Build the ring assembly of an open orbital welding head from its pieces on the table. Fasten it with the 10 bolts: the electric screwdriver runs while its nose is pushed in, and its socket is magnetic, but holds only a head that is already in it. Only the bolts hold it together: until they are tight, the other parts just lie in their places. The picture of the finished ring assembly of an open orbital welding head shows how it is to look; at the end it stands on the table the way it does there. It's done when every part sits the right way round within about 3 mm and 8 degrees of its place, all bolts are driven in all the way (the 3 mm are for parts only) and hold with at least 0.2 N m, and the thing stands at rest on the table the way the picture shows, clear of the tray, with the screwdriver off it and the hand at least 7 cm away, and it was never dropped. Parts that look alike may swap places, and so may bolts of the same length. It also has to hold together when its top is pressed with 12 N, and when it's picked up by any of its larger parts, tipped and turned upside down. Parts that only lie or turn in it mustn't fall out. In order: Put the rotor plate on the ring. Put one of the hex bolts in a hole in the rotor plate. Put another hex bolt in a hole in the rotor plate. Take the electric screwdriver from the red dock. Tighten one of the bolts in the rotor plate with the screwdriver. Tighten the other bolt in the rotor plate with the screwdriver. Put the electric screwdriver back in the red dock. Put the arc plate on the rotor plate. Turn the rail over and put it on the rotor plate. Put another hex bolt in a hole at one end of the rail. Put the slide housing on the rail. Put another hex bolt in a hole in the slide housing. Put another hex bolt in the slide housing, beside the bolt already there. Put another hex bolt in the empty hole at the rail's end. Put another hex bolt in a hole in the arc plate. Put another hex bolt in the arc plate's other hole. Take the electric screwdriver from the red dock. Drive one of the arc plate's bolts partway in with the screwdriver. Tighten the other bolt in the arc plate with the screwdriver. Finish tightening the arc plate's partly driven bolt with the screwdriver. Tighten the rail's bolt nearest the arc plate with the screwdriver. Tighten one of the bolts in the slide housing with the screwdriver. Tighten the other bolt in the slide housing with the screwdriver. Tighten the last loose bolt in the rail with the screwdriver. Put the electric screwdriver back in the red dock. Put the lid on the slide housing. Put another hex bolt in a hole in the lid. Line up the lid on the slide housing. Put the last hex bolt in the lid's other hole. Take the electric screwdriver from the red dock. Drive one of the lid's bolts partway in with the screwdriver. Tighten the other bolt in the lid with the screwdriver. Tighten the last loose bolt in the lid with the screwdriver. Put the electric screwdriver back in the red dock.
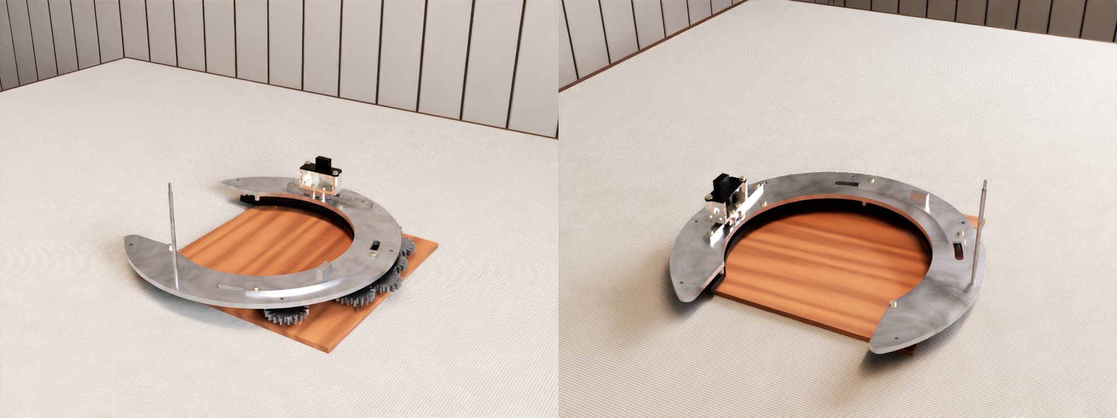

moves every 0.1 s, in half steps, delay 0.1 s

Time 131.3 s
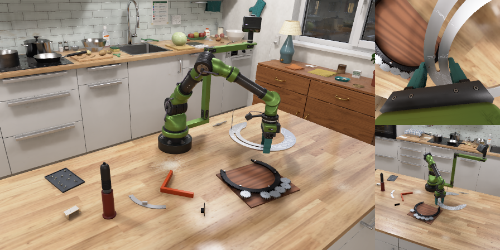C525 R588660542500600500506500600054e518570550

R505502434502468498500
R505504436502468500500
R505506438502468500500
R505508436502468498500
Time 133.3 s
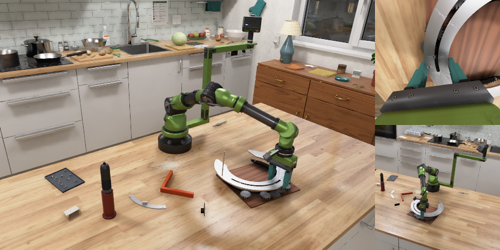C525 R592673499499600501431499573054e525595531

R500496502504498502500
hold
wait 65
R498500500
R498504500
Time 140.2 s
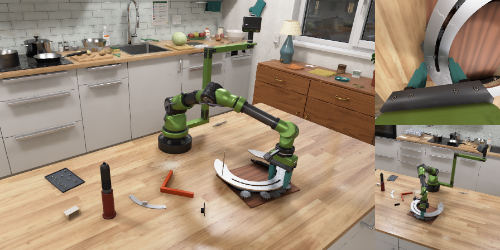C525 R592673499499600501431498572054e525595531

R498508502
R500512502
R500512502e495510492
R500510502
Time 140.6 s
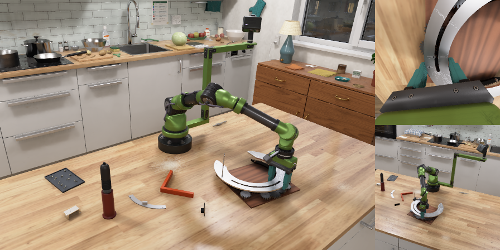C525 R592675499499600501431498572054e525596530

R498508500504500500500
hold
R498500502
hold
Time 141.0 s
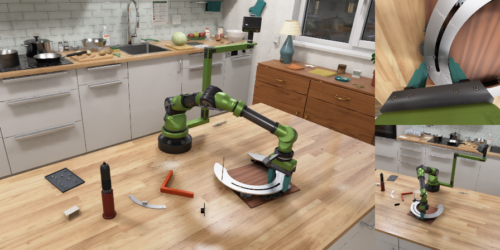C525 R592677499500600502431499572054e524597529

hold
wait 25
R498500502
R498502502
R498502502502500502500
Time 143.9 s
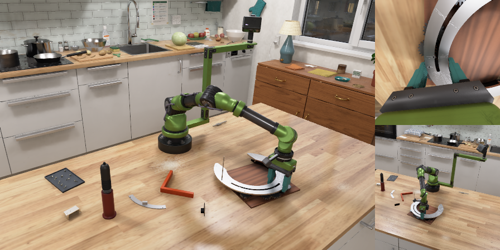C525 R592678499500600502431499572054e524597529

hold
hold
R500500502
hold
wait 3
